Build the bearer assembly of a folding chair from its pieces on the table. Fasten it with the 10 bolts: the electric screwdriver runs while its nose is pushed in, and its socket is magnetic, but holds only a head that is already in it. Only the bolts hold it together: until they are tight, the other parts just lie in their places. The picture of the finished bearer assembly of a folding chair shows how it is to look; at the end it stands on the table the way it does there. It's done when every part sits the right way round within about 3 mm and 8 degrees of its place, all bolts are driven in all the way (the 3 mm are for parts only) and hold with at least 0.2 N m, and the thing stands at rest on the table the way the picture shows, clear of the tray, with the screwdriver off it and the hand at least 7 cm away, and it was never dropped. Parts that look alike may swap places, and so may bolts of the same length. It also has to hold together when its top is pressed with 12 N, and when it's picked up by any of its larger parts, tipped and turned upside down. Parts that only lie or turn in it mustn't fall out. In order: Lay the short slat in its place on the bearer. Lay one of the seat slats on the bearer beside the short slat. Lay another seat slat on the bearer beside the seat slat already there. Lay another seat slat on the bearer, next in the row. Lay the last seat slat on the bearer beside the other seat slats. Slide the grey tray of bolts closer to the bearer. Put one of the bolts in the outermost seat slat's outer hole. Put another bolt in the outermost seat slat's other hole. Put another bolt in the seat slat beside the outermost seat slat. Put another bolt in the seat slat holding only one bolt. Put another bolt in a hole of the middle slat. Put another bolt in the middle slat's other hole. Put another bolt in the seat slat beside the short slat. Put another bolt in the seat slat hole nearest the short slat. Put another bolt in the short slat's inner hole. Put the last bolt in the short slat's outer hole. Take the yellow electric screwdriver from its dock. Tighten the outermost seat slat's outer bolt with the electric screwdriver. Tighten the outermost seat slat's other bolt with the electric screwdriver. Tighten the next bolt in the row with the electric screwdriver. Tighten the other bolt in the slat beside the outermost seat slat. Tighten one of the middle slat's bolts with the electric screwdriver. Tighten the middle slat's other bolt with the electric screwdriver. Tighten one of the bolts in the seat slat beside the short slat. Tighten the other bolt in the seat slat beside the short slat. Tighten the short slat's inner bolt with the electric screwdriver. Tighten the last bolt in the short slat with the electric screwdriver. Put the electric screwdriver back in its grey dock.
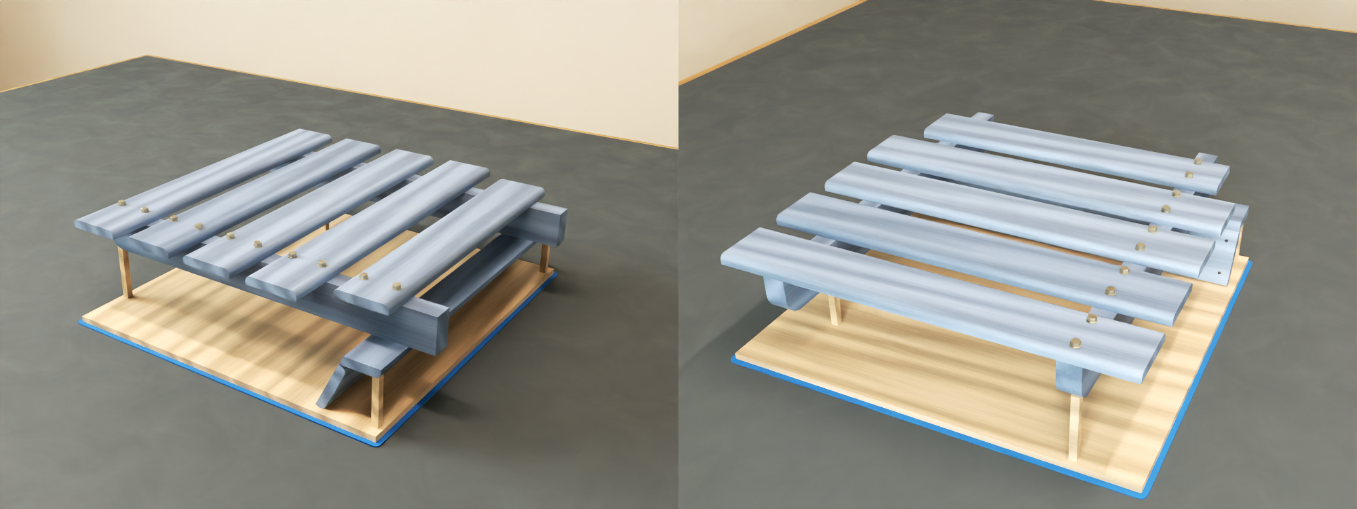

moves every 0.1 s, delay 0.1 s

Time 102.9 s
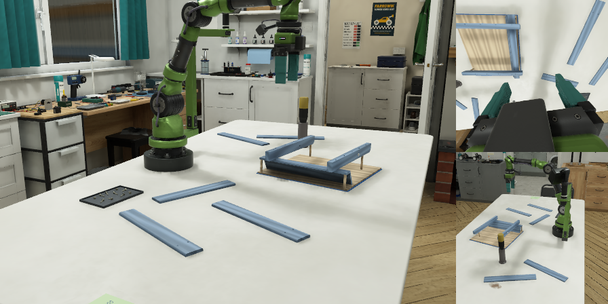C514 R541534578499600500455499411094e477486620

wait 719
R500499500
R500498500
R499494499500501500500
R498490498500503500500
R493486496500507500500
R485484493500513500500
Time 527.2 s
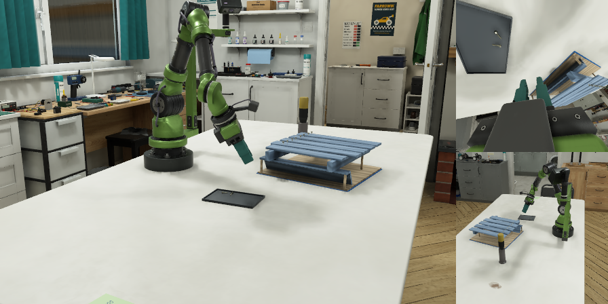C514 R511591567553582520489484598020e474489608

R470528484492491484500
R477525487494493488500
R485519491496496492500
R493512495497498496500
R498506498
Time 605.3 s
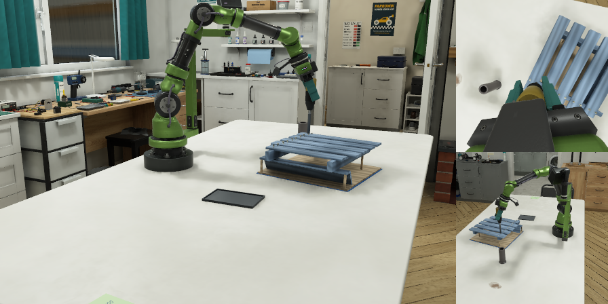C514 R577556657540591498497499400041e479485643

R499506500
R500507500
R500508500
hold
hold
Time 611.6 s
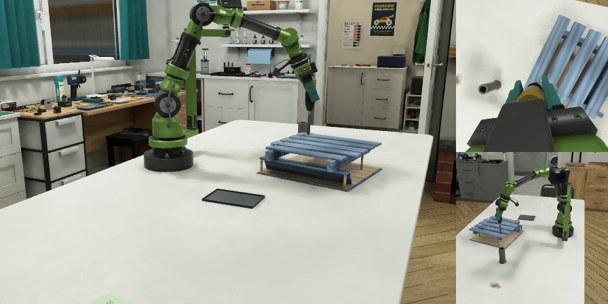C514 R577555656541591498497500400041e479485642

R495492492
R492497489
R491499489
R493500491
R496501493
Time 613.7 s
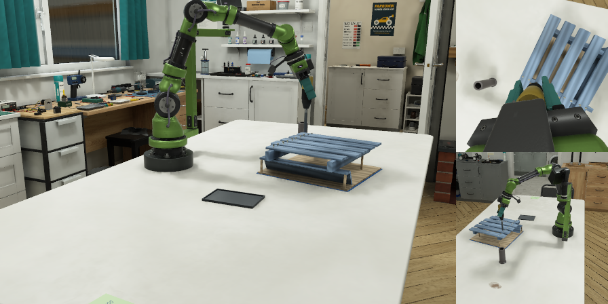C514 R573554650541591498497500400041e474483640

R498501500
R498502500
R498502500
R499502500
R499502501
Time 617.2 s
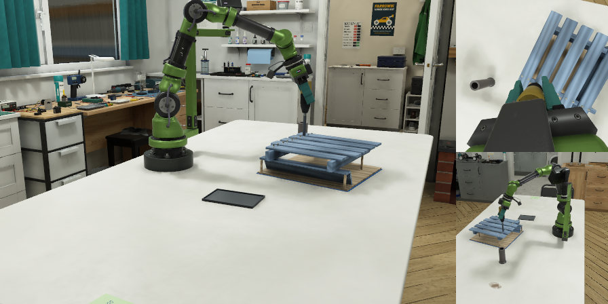C514 R572558650541591498497499400041e474483640

R500507500
hold
hold
hold
R499506500
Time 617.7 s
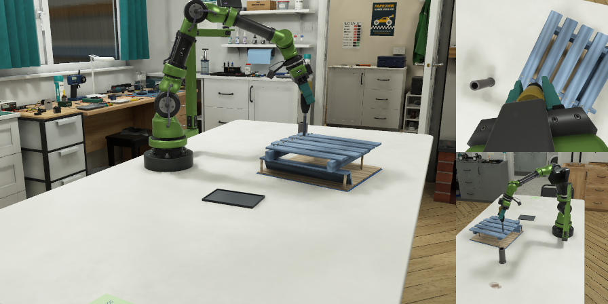C514 R572558650541591498497499400041e474483641

hold
R499507500
hold
R500507500
hold
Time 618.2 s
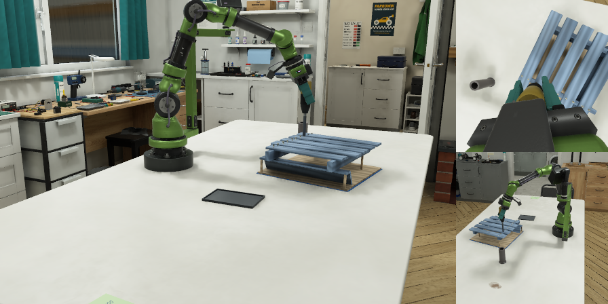C514 R572558650541591498497499400041e474483640

R500506500
R500506500
hold
R500506501
hold
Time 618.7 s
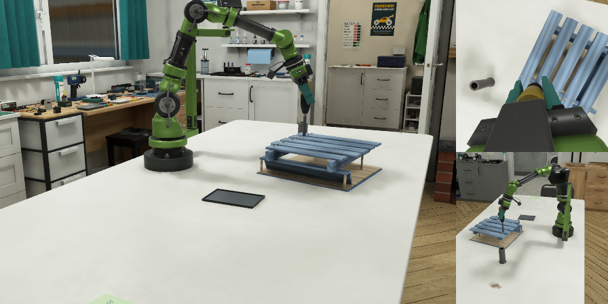C514 R572558650541591498497499400041e474483641

hold
hold
hold
R499506500
hold
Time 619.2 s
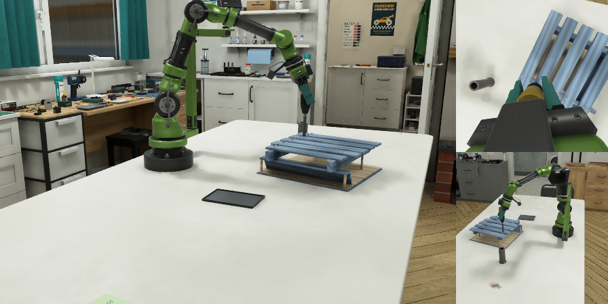C514 R572558650541591498497499400041e474483641

R500506500
hold
hold
R500506500
hold
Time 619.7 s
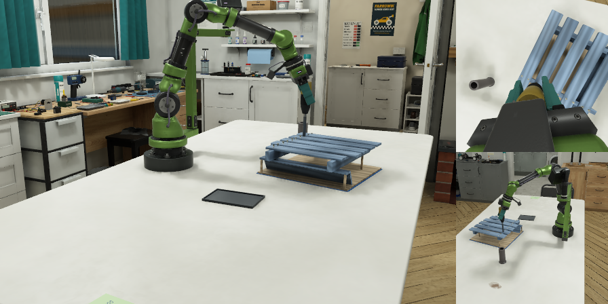C514 R572559650541591498498499400041e474483640

R499506500500501500500
hold
hold
hold
hold
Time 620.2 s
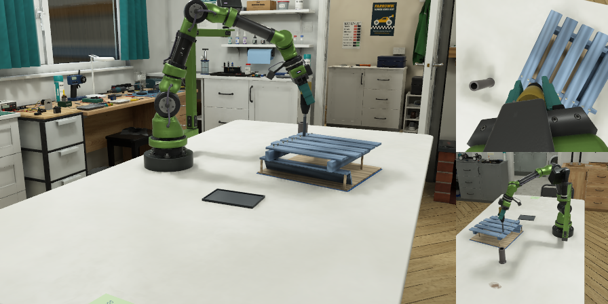C514 R572559650541591498497499400041e474483641

R500506500
R500504500
R500501500
R500496500
R499492499
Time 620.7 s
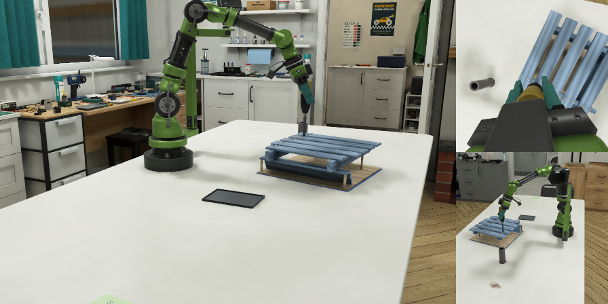C514 R572558650541591498497499400041e474483641

R497489497
R495486494
R494491491
R492496489
R494500490
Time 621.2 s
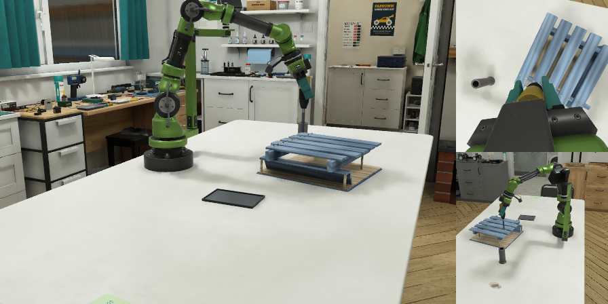C514 R569554646541591498496499400041e470482639

R497500493
hold
hold
hold
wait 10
R499501500
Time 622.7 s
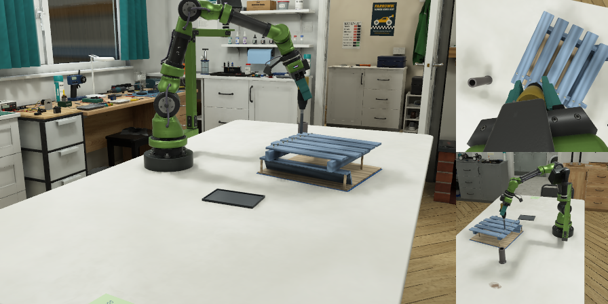C514 R568554645541591498496499400041e470482639

R499502500
R498502500
R498502500
R499502500
R499502500
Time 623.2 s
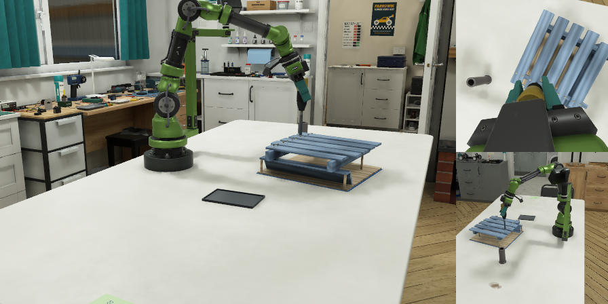C514 R568555645541591498496499400041e469482639

hold
R500501500
R500502500
R500503500
R500505499
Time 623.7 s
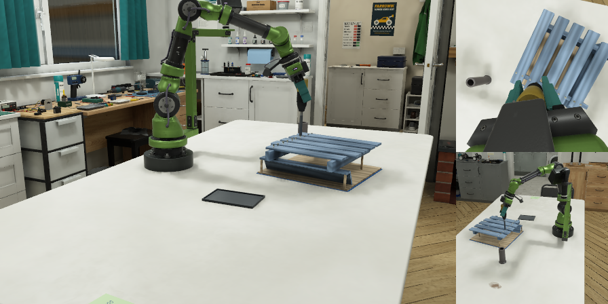C514 R568556645541591498496499400041e469482639

R501507499
R501509499
R500510500
R500510500
hold
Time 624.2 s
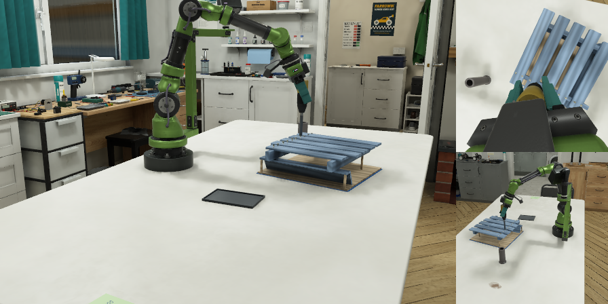C514 R568557645541591498496499400041e470482639

hold
hold
hold
R499508500
hold
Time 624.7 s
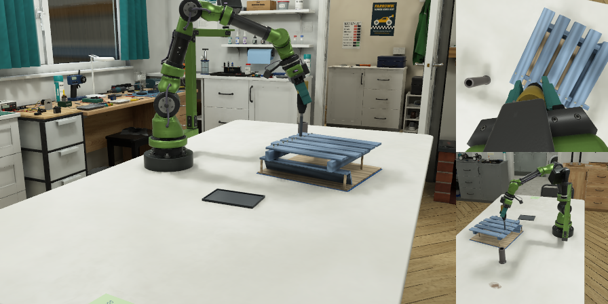C514 R568557645541591498497499400041e470482639

hold
hold
hold
hold
hold
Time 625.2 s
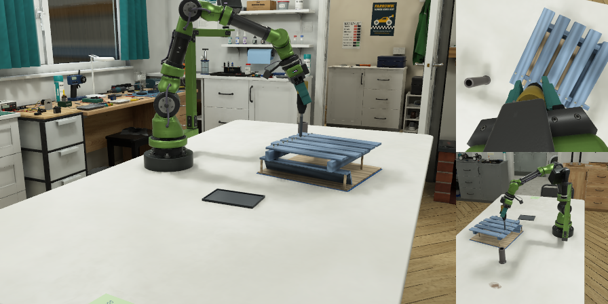C514 R568558645541591498497499400041e470482639

hold
R500508500
hold
hold
hold
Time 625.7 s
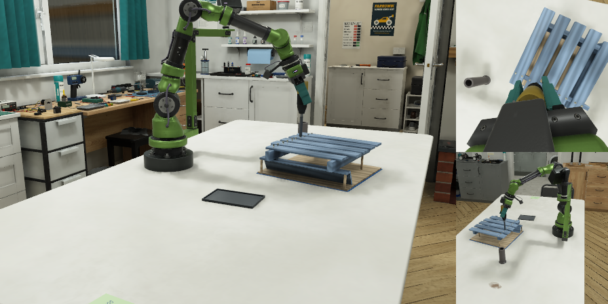C514 R568558645541591498497499400041e470482639

hold
hold
hold
hold
hold
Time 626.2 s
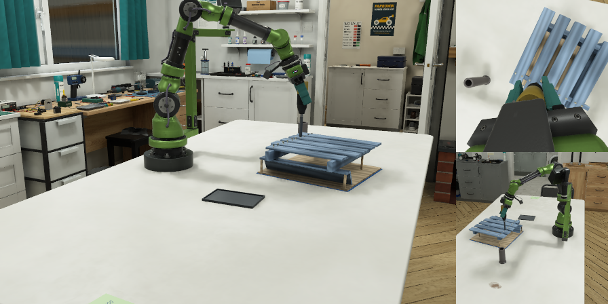C514 R568558645541591498497499400041e470482639

R500507499
hold
hold
hold
R499507500
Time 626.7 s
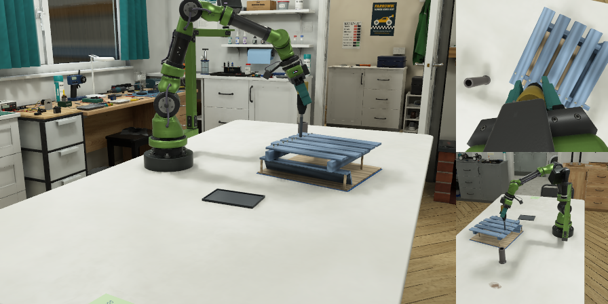C514 R568558645541591498497500400041e470482639

hold
R500507500
hold
R500508500
hold
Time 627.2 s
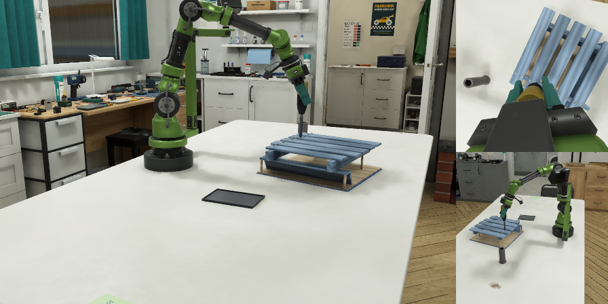C514 R568558645541591498497499400041e470482639

hold
R500507500
hold
hold
R500507499
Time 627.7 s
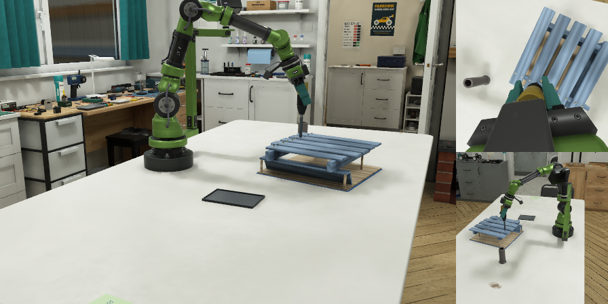C514 R568558645541591498497499400041e471482639

hold
R500507500
hold
R500507500
R500508499
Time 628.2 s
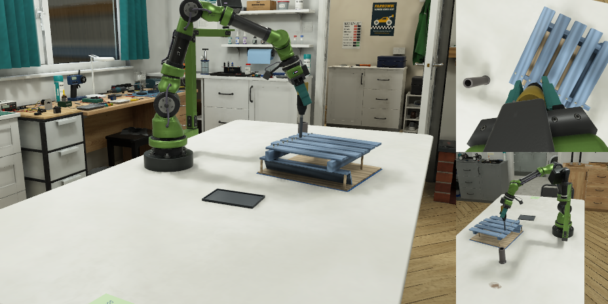C514 R568558645541591498497499400041e471482639

hold
R500507499
hold
R500507500
hold
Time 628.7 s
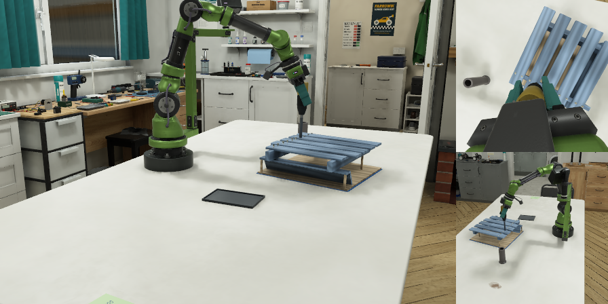C514 R568559645541591498497500400041e471482639

hold
hold
hold
hold
hold
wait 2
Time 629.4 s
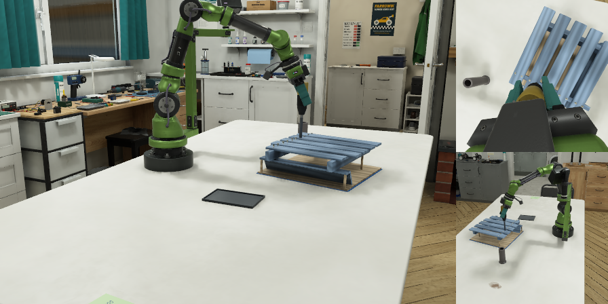C514 R568559645541591498497499400041e471482639

R500505500
R499502500
R499497500
R499494500
R498491499
R497487497
R495489492
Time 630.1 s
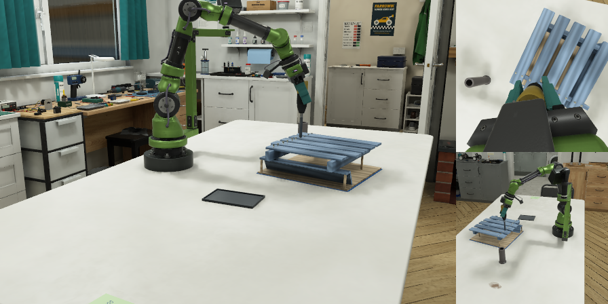C514 R567556644541591498496500400041e469482639

R493494489
R493498488
R494500490
R495500493
R496500495
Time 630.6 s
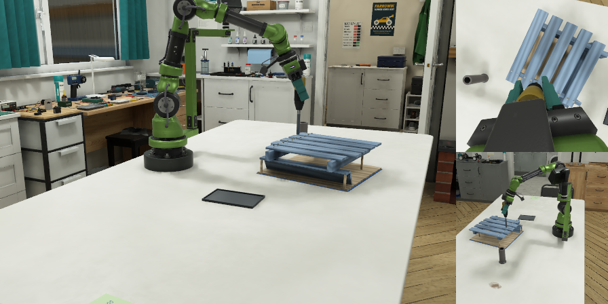C514 R564554639541591498497500400041e465481638

hold
hold
R500499500
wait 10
R499500500
R499502499
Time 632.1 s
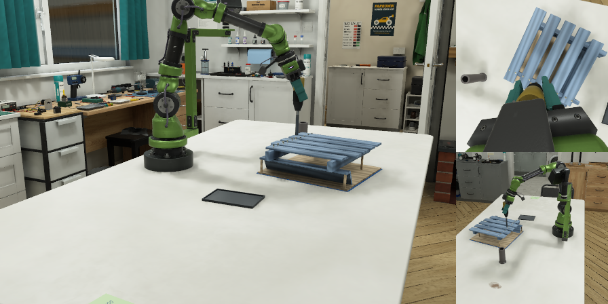C514 R563554638541591498496499400041e465481638

R499503499
R499503500
R500502500
R500501500
R500501499
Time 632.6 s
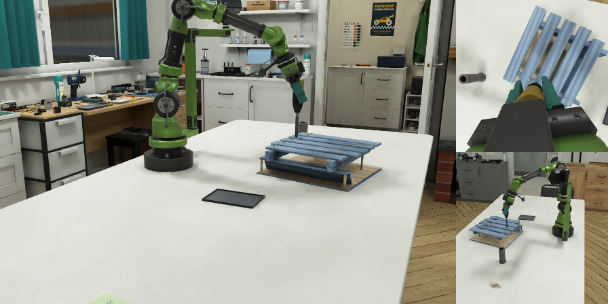C514 R563556638541591498496499400041e465481638

R500502499
R500504500
R499506500
R499508500
R499509500
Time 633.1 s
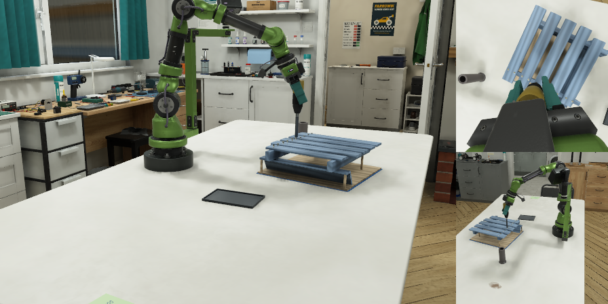C514 R563557638541591498496499400041e465481638

R500509500
R500509499
hold
hold
R499507499
